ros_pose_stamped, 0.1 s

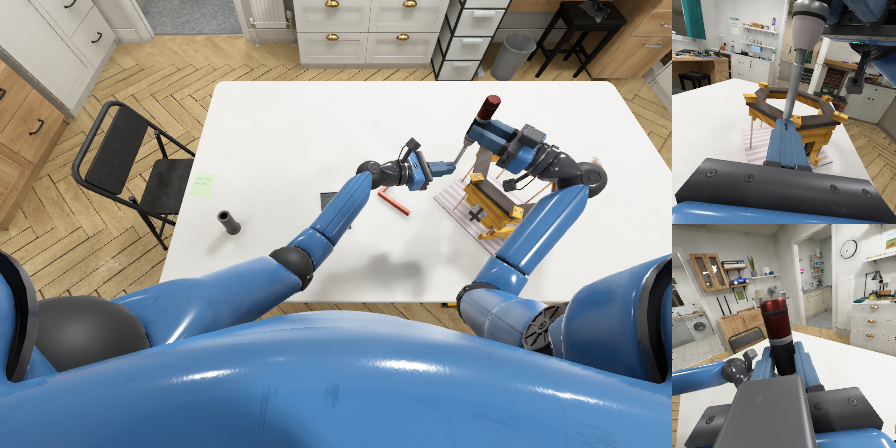R 549 -319 376, 64 77 1, 77 -64 0, 30. L 550 -306 230, 18 -98 -10, -98 -18 0, 2. Base. Head 0 64. Camera 93 0 826, 44 0 -90, 0 -100 0
right_pose: {position: {x: 0.5491, y: -0.3190, z: 0.3763}, orientation: {x: -0.636, y: -0.301, z: -0.643, w: 0.303}}
right_gripper: {position: 0.0295}
left_pose: {position: {x: 0.5502, y: -0.3062, z: 0.2295}, orientation: {x: 0.570, y: -0.475, z: 0.515, w: 0.429}}
left_gripper: {position: 0.0018}
base: {forward: 0.0000, left: 0.0000, turn_left: 0.000}
head: {pan: 0.001, tilt: 1.119}

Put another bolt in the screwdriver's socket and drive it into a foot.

right_pose: {position: {x: 0.5488, y: -0.3187, z: 0.3765}, orientation: {x: -0.636, y: -0.301, z: -0.643, w: 0.303}}
right_gripper: {position: 0.0000}
left_pose: {position: {x: 0.5498, y: -0.3063, z: 0.2347}, orientation: {x: 0.569, y: -0.474, z: 0.516, w: 0.430}}
left_gripper: {position: 0.0000}
base: {forward: 0.0000, left: 0.0001, turn_left: 0.000}
head: {pan: 0.004, tilt: 1.119}
